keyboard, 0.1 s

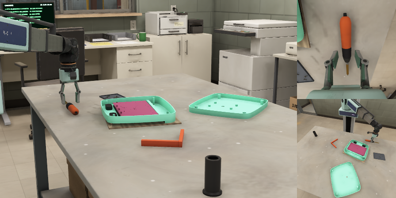R -335 426 1775, 0 100 0, -92 0 -40, 48. Base. Camera 473, 0 23 97, 100 1 0

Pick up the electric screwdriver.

> f6
